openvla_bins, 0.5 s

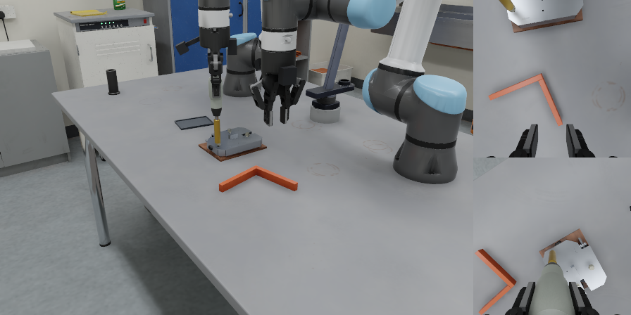R -52 -183 1063, 1 90 43, -6 -43 90, 37. L 92 -100 954, 1 90 43, 92 -18 36, 31. Camera 498, -1 -90 -44

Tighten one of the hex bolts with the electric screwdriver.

128 130 129 128 128 128 80 128 128 128 128 128 128 96
